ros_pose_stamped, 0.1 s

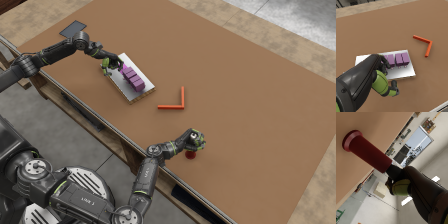R 557 -539 902, 45 -89 -4, 89 45 -5, 0, tips 35 63 103, 20 36 70, 6 35 70, -9 31 64, -22 31 60. L 590 31 886, -25 -48 -84, -96 6 25, 24, tips 17 -20 107, 16 -74 107, 7 -44 74, -10 -40 66, -21 -39 60. Base. Camera 98 -714 1863, 42 35 -84, 64 -77 0
right_pose: {position: {x: 0.5574, y: -0.5389, z: 0.9020}, orientation: {x: 0.362, y: 0.624, z: -0.377, w: 0.581}}
right_gripper: {position: 0.0000}
right_thumb: {thumb_x: 0.0352, thumb_y: 0.0629, thumb_z: 0.1029}
right_index: {index_x: 0.0197, index_y: 0.0362, index_z: 0.0700}
right_middle: {middle_x: 0.0055, middle_y: 0.0350, middle_z: 0.0696}
right_ring: {ring_x: -0.0092, ring_y: 0.0313, ring_z: 0.0643}
right_little: {little_x: -0.0222, little_y: 0.0315, little_z: 0.0603}
left_pose: {position: {x: 0.5901, y: 0.0311, z: 0.8864}, orientation: {x: 0.680, y: -0.678, z: 0.082, w: 0.269}}
left_gripper: {position: 0.0245}
left_thumb: {thumb_x: 0.0167, thumb_y: -0.0196, thumb_z: 0.1069}
left_index: {index_x: 0.0164, index_y: -0.0744, index_z: 0.1075}
left_middle: {middle_x: 0.0066, middle_y: -0.0438, middle_z: 0.0742}
left_ring: {ring_x: -0.0097, ring_y: -0.0400, ring_z: 0.0663}
left_little: {little_x: -0.0214, little_y: -0.0390, little_z: 0.0596}
base: {forward: 0.0000, left: 0.0000, turn_left: 0.000}

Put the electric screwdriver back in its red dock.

right_pose: {position: {x: 0.5572, y: -0.5383, z: 0.8970}, orientation: {x: 0.362, y: 0.626, z: -0.376, w: 0.579}}
right_thumb: {thumb_x: 0.0341, thumb_y: 0.0653, thumb_z: 0.1018}
right_index: {index_x: 0.0208, index_y: 0.0433, index_z: 0.0561}
right_middle: {middle_x: 0.0051, middle_y: 0.0430, middle_z: 0.0576}
right_ring: {ring_x: -0.0100, ring_y: 0.0415, ring_z: 0.0536}
right_little: {little_x: -0.0211, little_y: 0.0403, little_z: 0.0521}
left_pose: {position: {x: 0.5899, y: 0.0310, z: 0.8865}, orientation: {x: 0.680, y: -0.678, z: 0.082, w: 0.269}}
left_gripper: {position: 0.0248}
left_thumb: {thumb_x: 0.0166, thumb_y: -0.0195, thumb_z: 0.1071}
left_index: {index_x: 0.0162, index_y: -0.0741, index_z: 0.1077}
left_middle: {middle_x: 0.0067, middle_y: -0.0438, middle_z: 0.0743}
left_ring: {ring_x: -0.0097, ring_y: -0.0404, ring_z: 0.0660}
left_little: {little_x: -0.0213, little_y: -0.0393, little_z: 0.0594}
base: {forward: 0.0001, left: 0.0001, turn_left: 0.000}
